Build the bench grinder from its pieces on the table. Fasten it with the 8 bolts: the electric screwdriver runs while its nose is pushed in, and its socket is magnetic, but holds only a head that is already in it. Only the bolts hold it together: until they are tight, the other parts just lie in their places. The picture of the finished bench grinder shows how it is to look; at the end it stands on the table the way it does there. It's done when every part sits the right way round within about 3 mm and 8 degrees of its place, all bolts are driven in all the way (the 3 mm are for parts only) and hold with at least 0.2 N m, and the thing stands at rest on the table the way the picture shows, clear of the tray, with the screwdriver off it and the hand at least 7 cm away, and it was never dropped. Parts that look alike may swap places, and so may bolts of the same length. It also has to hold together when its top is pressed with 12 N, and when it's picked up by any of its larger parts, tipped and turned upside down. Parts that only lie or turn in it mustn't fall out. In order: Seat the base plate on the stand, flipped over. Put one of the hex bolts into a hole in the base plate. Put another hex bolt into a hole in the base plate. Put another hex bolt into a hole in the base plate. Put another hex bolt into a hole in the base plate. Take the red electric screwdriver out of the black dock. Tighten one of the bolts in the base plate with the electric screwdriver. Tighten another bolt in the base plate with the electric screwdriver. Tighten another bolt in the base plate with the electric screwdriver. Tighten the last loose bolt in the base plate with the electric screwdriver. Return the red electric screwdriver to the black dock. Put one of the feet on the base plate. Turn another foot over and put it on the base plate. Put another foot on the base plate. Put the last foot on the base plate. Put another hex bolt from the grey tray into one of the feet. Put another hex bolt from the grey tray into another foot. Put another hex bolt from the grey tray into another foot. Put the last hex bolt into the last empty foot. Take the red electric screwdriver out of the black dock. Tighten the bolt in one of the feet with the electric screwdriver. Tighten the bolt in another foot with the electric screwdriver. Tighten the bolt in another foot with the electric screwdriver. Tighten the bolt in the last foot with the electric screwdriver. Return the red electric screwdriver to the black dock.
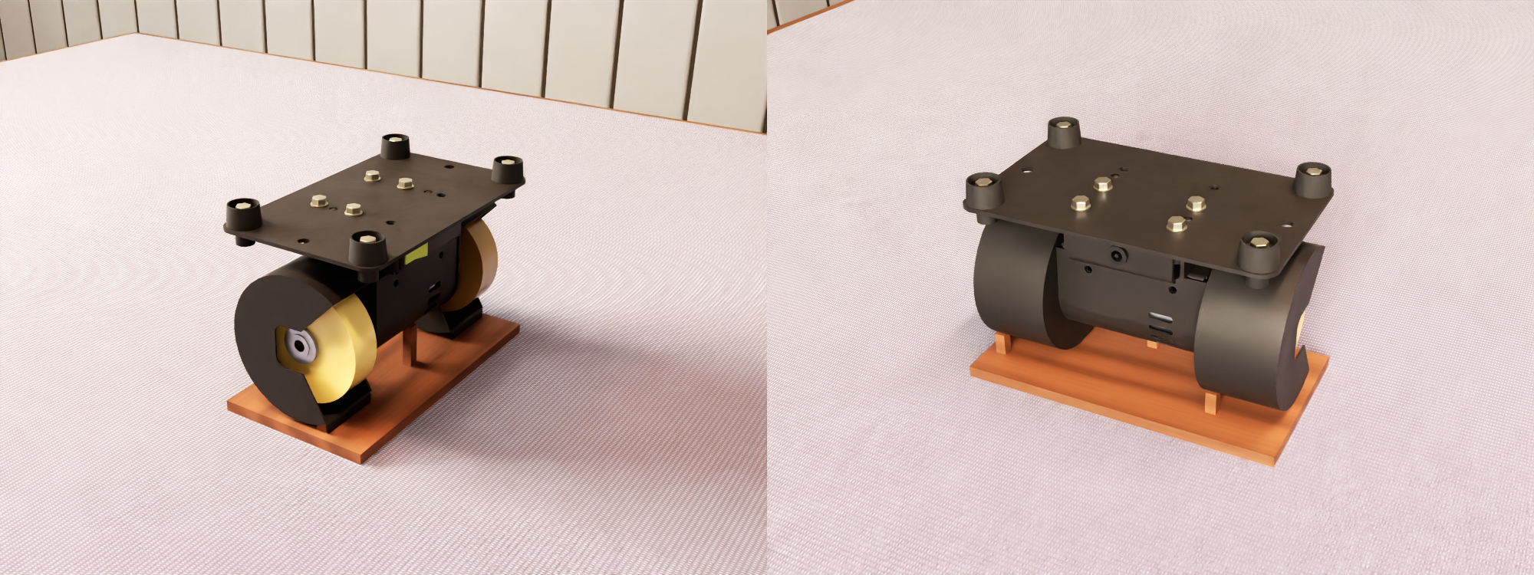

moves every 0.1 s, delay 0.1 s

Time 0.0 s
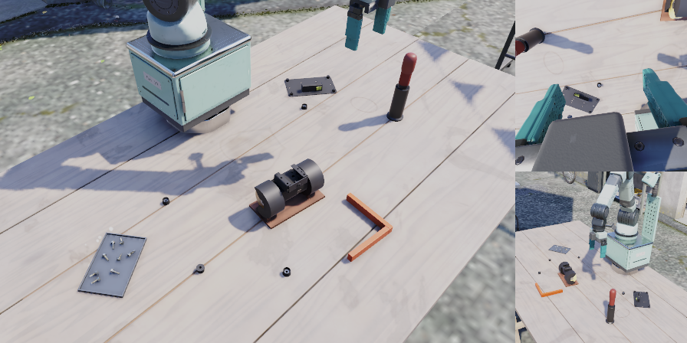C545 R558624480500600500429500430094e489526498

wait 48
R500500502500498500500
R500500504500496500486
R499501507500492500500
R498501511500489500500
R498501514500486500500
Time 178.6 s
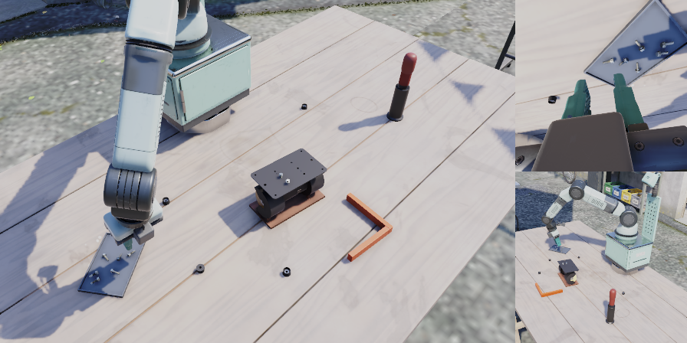C545 R433684385479595522427500432030e457568426

R481505493494485493500
R482506493494485493500
R483506493495485493500
R483505494495486494500
R486503495496489494500
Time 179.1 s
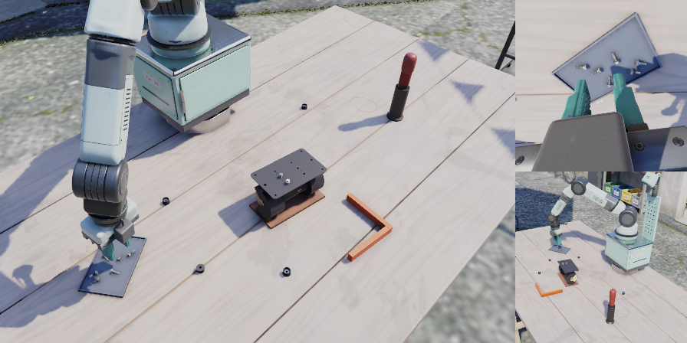C545 R424687381488599508448500414030e442566427

R489503496497491495500
R493502497498493497500
R495502499499496498500
hold
hold
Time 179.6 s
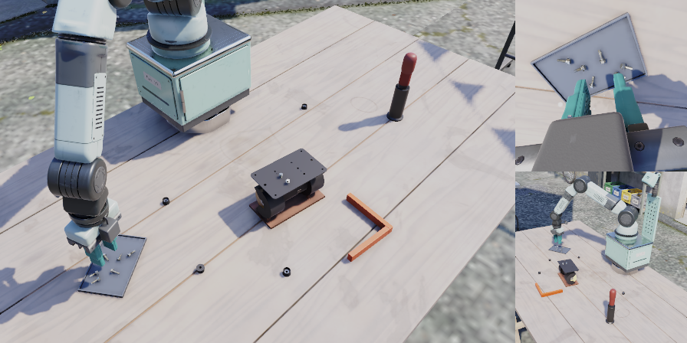C545 R419688379493600503460500408030e434566428

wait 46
R500500500500500500482
R500503500
R500507499
R500515499
R500520499
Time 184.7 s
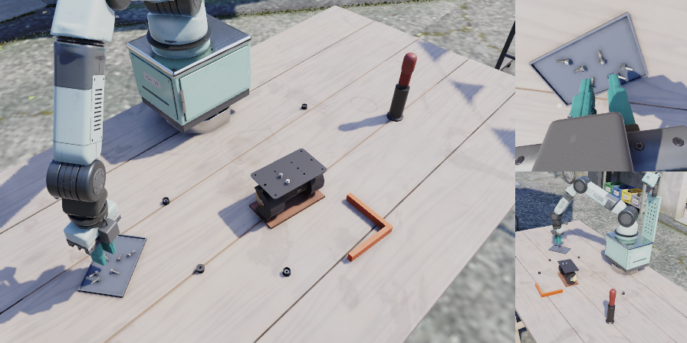C545 R419690379494600503460500408012e434569427

R499519499
R499514499
R500508499
R500505500
hold
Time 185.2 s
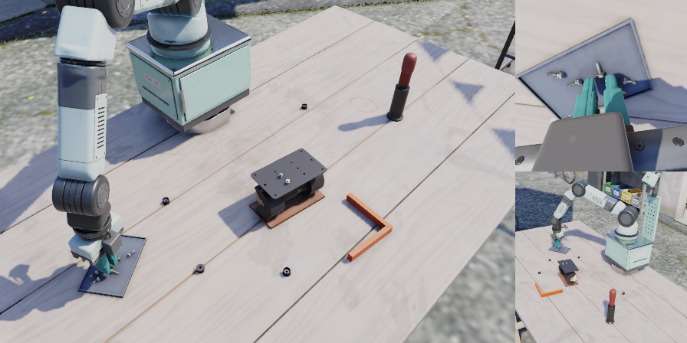C545 R419698378494600503460500408012e434574424

hold
hold
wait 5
R501502500
R501503500
R500504500
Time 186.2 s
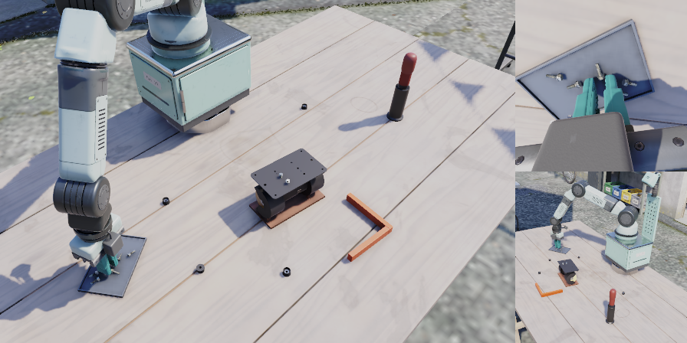C545 R419699378494600503460500408012e434575424

R499504500
R500505501
R500504501
R500502500
hold
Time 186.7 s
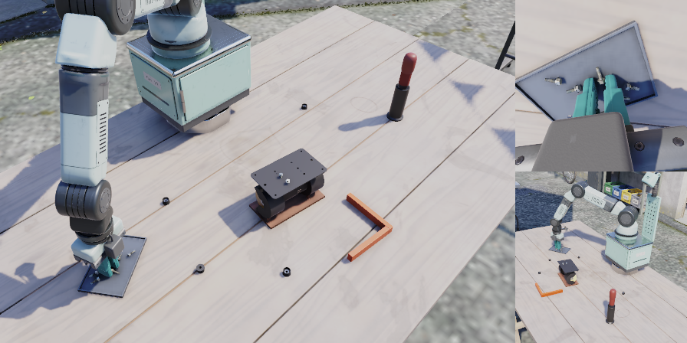C545 R419701379494600503460500408012e434576424

hold
hold
hold
hold
hold
hold
hold
hold
R500500500500500500488
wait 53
R500499500
R500497500
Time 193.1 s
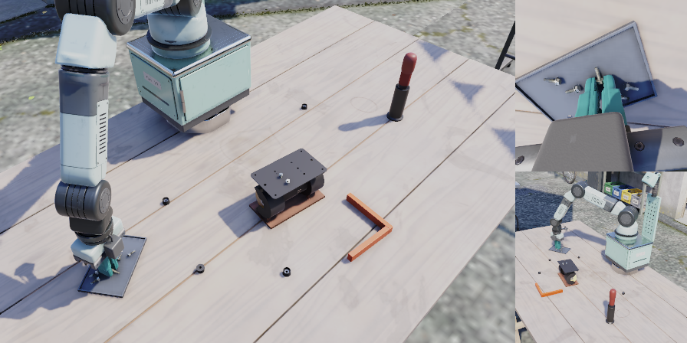C545 R419700378494600503460500408008e434576424

R500494500
R501491501
R504487501501499501500e511490502
R509482501502497503500
R516477501502495506500
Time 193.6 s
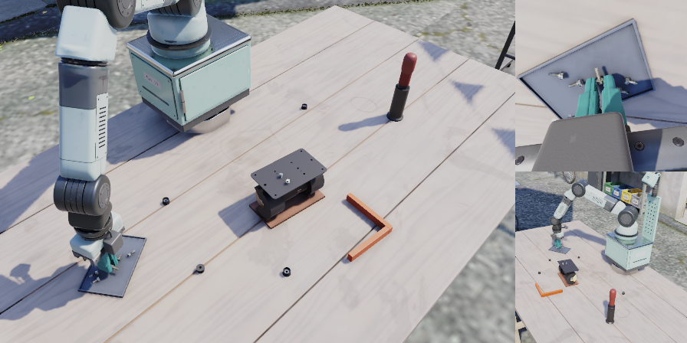C545 R420696379492600503461500408008e438571425

R524473503503493508500
R532469505504491511500
R536468507504490512500
R541468508504489514500
R541470509504489515500
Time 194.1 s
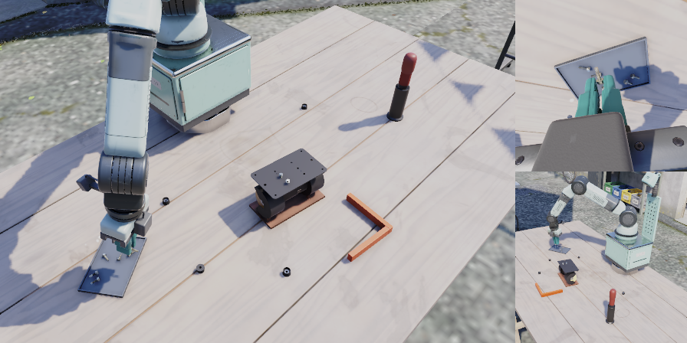C545 R435680382474596506475499403008e462560431

R542473509504489515500
R543474510503488515500
R543476512502488516500
R542479513501488516500
R543481514500488516500
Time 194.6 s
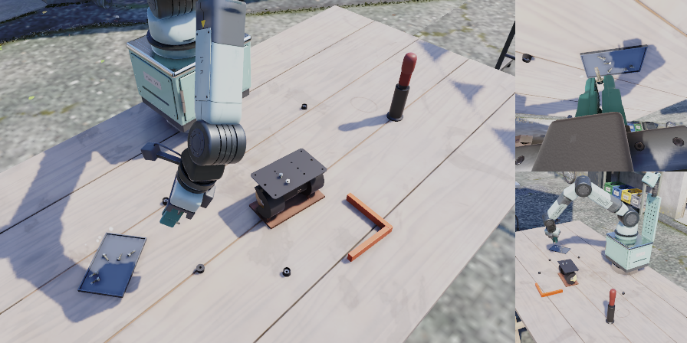C545 R458666388447585501497500400008e489557444

R542484515500488515500
R543487517499488516500
R542490518498488516500
R542492519497488516500
R541495519497488516500
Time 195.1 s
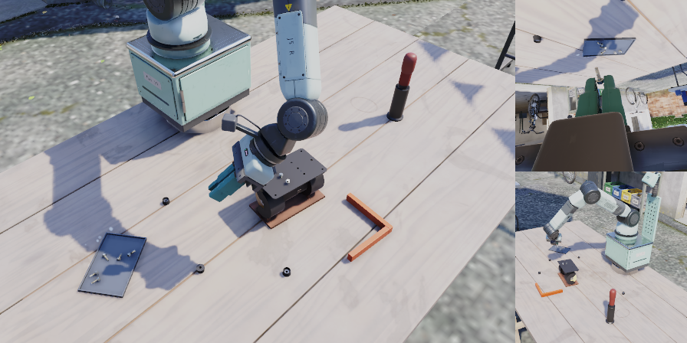C545 R480659397427567485519499402008e510560461

R541498521497488515500
R538500522496488515500
R536502522495488514500
R535505522494489513500
R536508524494489514500
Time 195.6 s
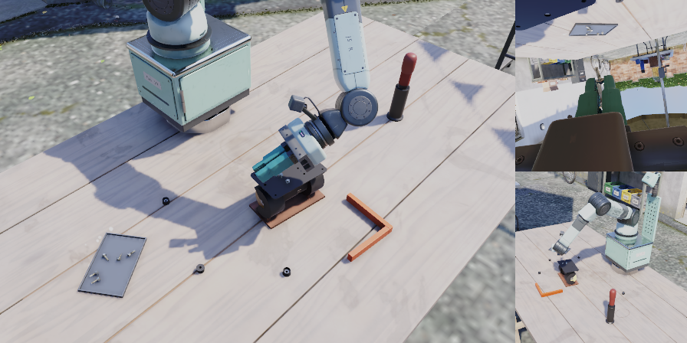C545 R501658408418543463541500409008e527571478

R535510525493488514500
R533512523493489512500
R529513522494490511500
R524513519494491509500
R519511515495493507500
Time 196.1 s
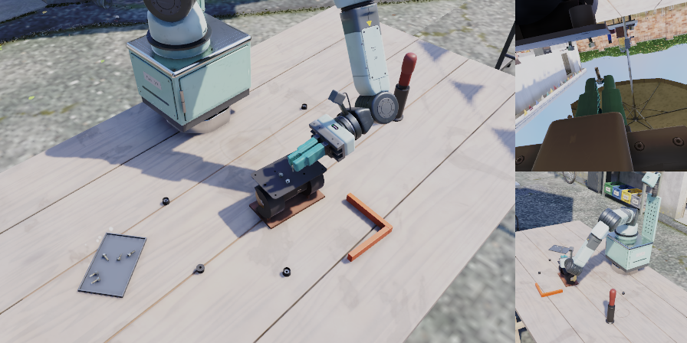C545 R518664421420519443558500419008e537589494

R512508509497496505500
R506504505498498502500
R503502502499499501500
hold
hold
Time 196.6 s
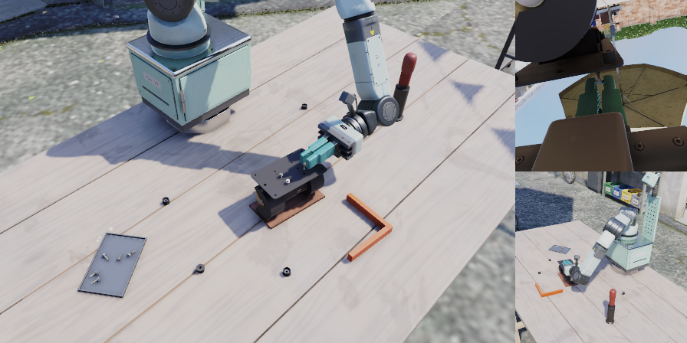C545 R523667425423511438563500422008e538594498

hold
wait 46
R500501501
R500503501
R500504501
R500505500
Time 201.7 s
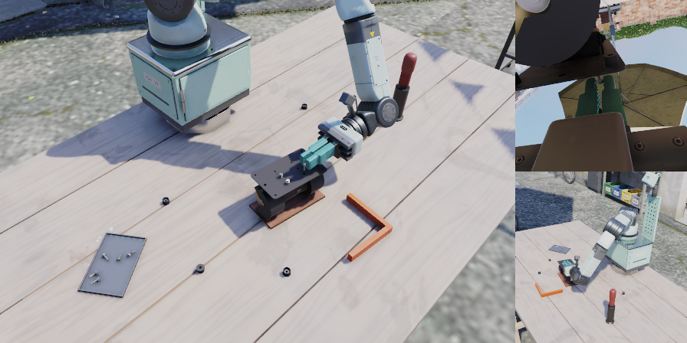C545 R523668425423511438563500422008e538595498

R500504500
R500504500
hold
hold
R500501500
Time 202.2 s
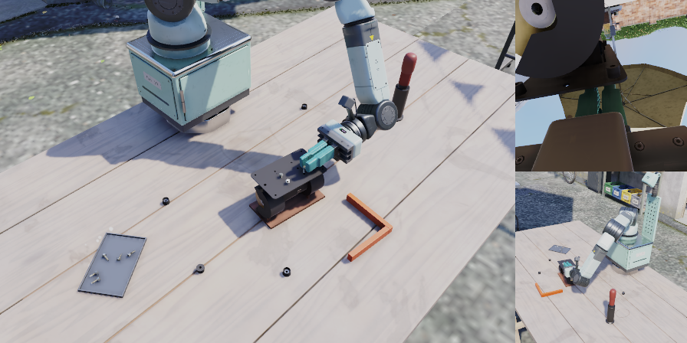C545 R523670425423511438563500422008e538596498

R500502500
R500503500
R500503500
R500503500
R500505500
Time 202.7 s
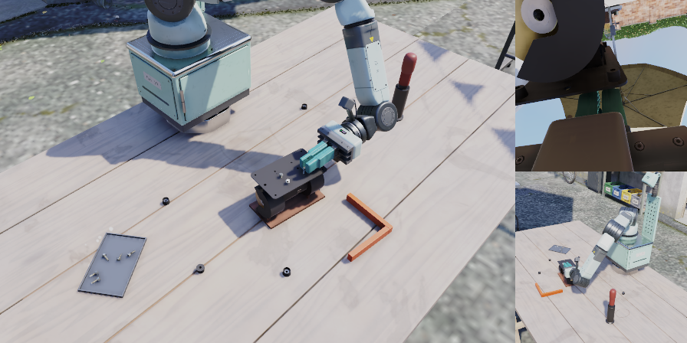C545 R523670425422510438563500422008e538597497

R500500500
hold
hold
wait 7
R500499499
hold
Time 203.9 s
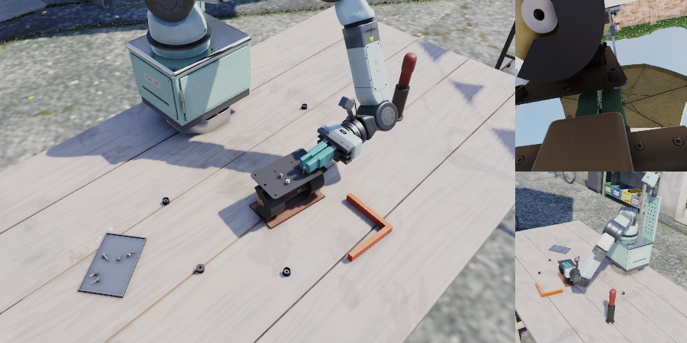C545 R523670425423511438563500422008e538597497

hold
R500501500
hold
R500502500
R500503500
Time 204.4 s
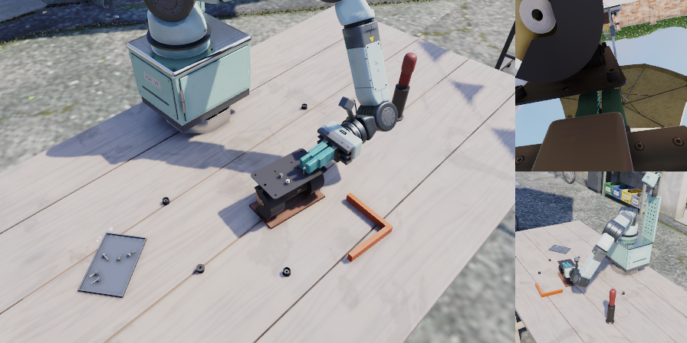C545 R523671425423511438563500422008e538597497

R500503500
R500500500500500500500
hold
hold
hold
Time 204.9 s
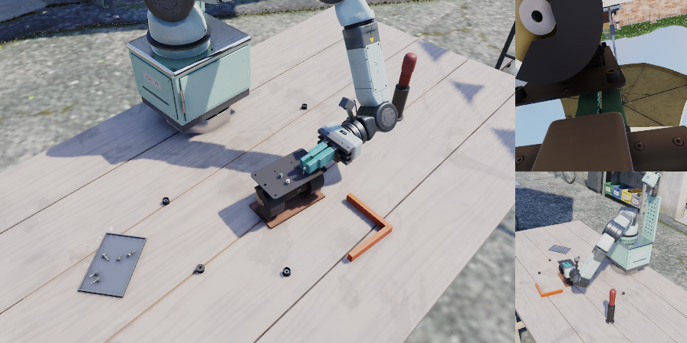C545 R523671425422510438563500422008e538597497

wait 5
R500500500500500499500
R499501501
hold
R499501500
R499501499501500500500
hold
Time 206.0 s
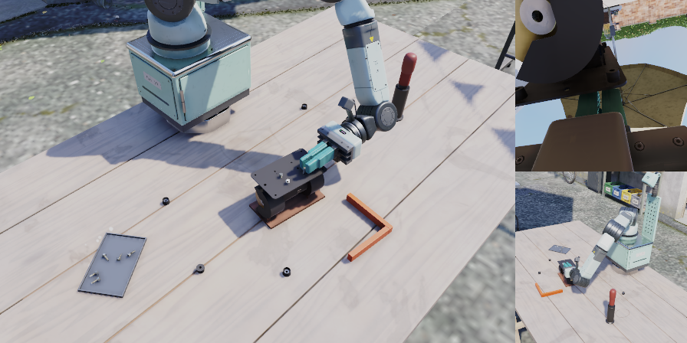C545 R523671425423511438563499422008e538597497

R500501499
hold
R501501500
R500501501
R500501502
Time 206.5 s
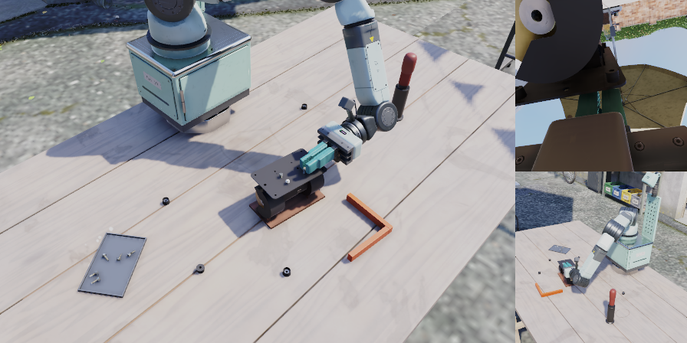C545 R523671425423511438563500422008e538597497

R499501502
hold
R498501500
hold
R499501499
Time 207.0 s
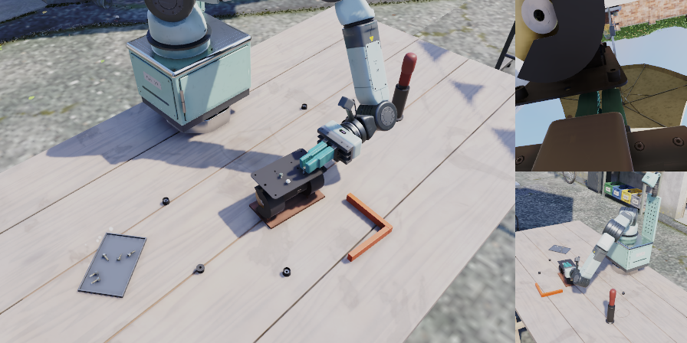C545 R523671425423511437563500422008e538597497

R500502500
hold
R500503500
R500504500
R500500500500500500500
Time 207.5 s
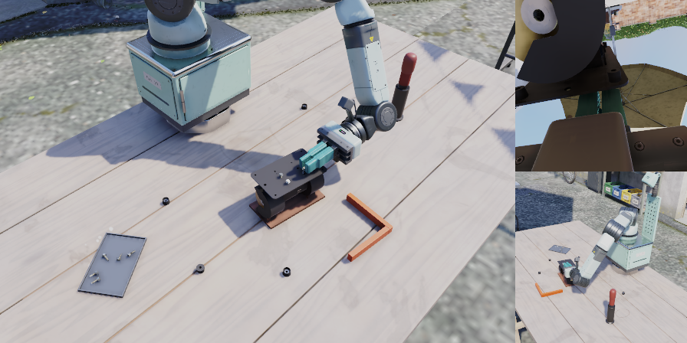C545 R523671425423510438563500422008e538597497

hold
hold
hold
hold
hold
hold
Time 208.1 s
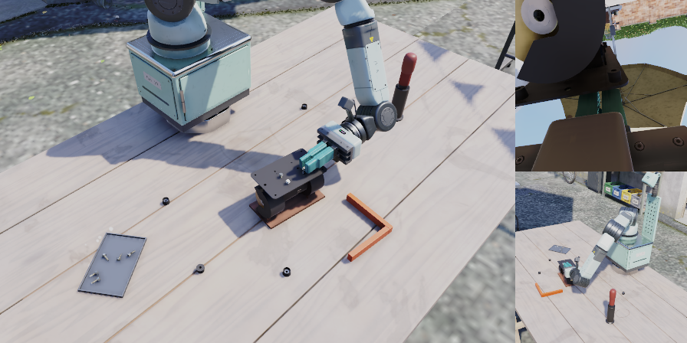C545 R523671425423511438563500422008e538597497

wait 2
R501500500
R503501500
R503501501
hold
R500501501501500499500
R500501502
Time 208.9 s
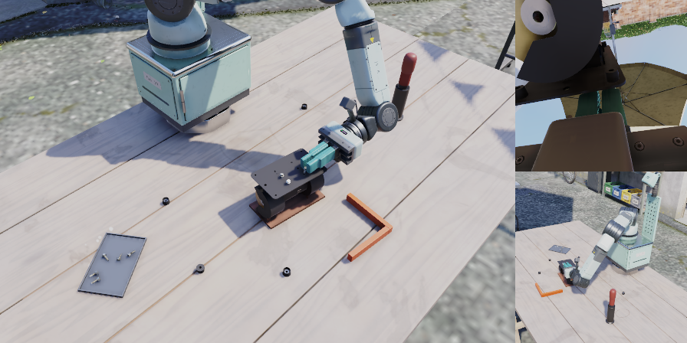C545 R523671425423510438563500422008e538597497

R499501502
R498501501
hold
R498501499
hold
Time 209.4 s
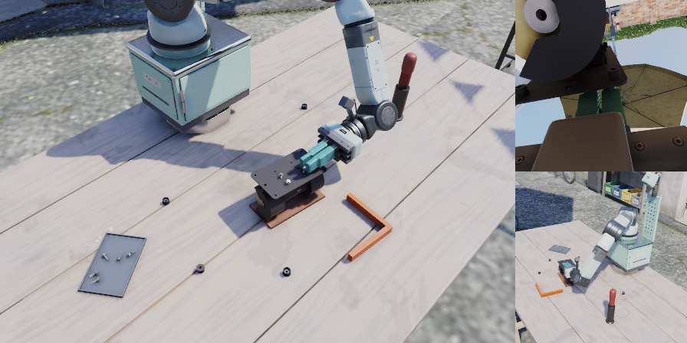C545 R523671426423511438563500422008e538597498

R498501498
R499501498
hold
R500501499
R501501499
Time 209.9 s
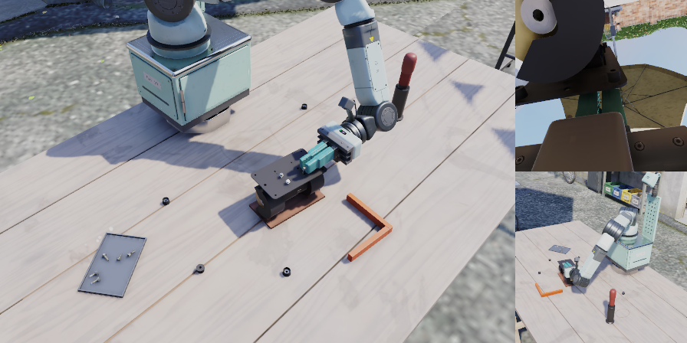C545 R523671425422511438562500422008e538597497

R502501499
hold
R502501500
R501501501
R501500502
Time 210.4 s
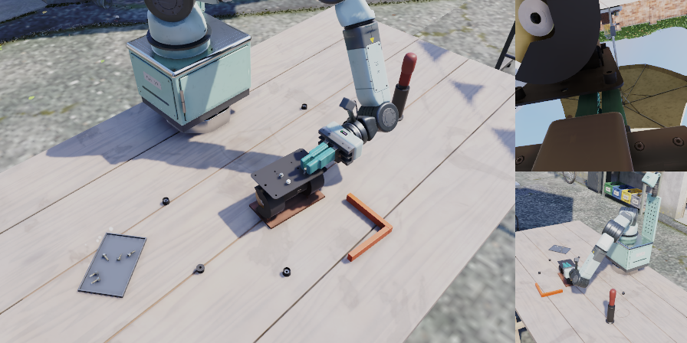C545 R523671425422511438563500422008e538598497

R501500503
R500500502
hold
R499500501
R499501501
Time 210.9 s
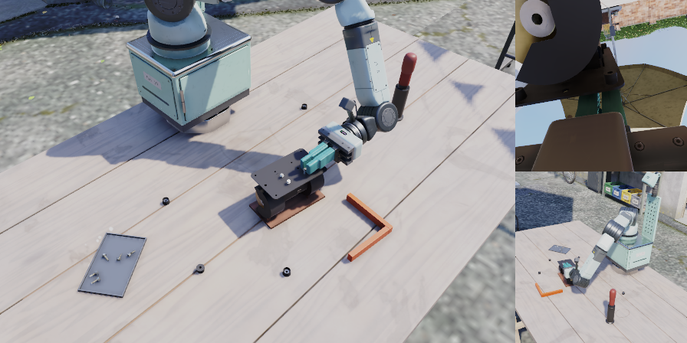C545 R523671425423511437563500422008e538597497

R500502501
R500502501
R499502501
R499503501
R499503501
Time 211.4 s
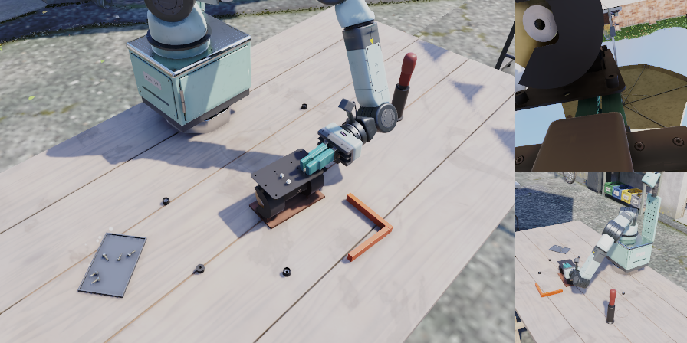C545 R523672425423511437563500422008e538598497

hold
hold
hold
hold
hold
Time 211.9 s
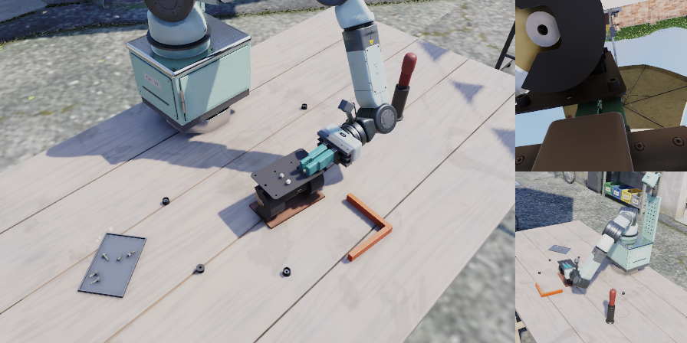C545 R523673425423511437563500422008e538599497

hold
R500500500500500500514
R500500500500500500504
hold
hold
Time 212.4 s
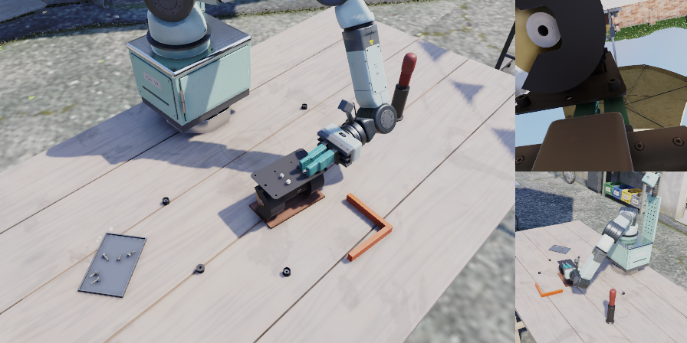C545 R523673425423511437563500422012e538599497

hold
hold
hold
hold
hold
hold
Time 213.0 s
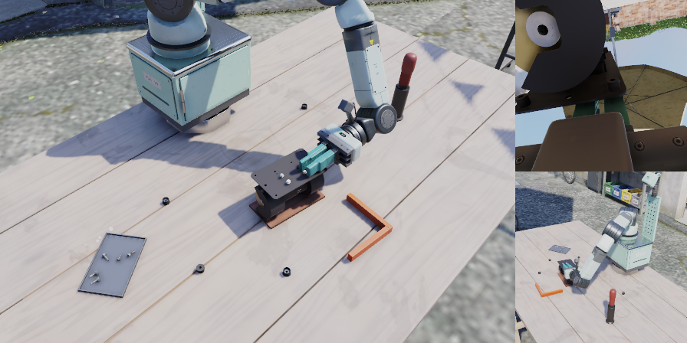C545 R523673425423511438563500422012e538599497

hold
hold
hold
hold
hold
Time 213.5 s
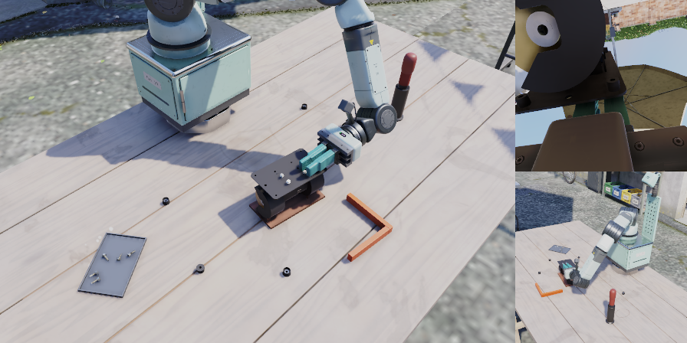C545 R523673425423511437563500422012e538599497

hold
hold
hold
hold
hold
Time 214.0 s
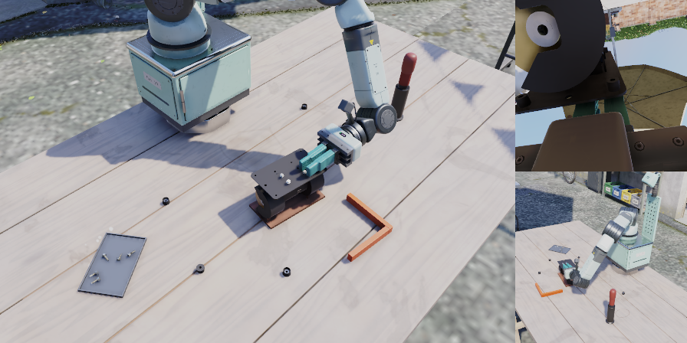C545 R523673425423511437563500422012e538599497

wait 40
R500499500
R500498500
R500496500
R500494500
R498492500500501500500
R495491498501502499500
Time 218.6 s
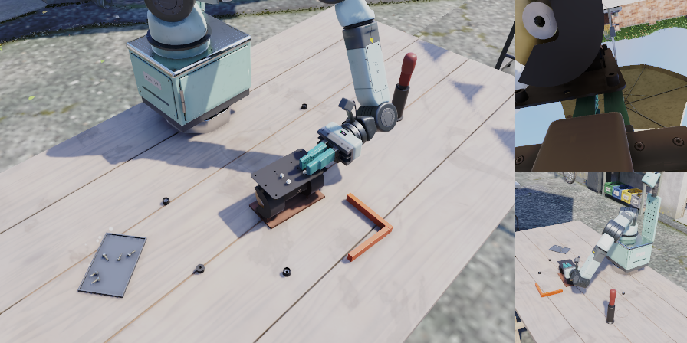C545 R523671425423511438563500422012e538596497

R490490494502504497518
R484491490503507495500
R476493487505510493500
R470495484506512491500
R465497481506514489500
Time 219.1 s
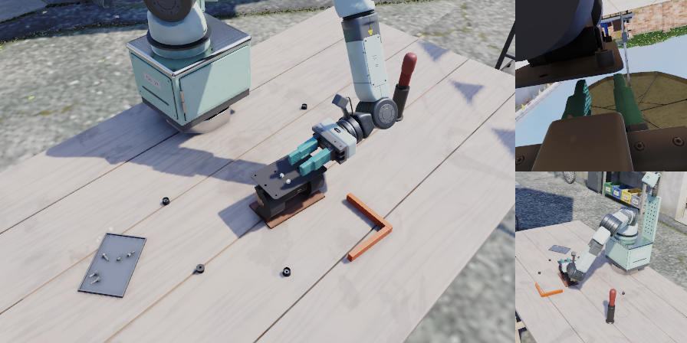C545 R514666420417522448553500415030e535586488

R463499481505515489500
R463499481505515488500
R463500482504515488500
R462502483504516487500
R463504484503515487500
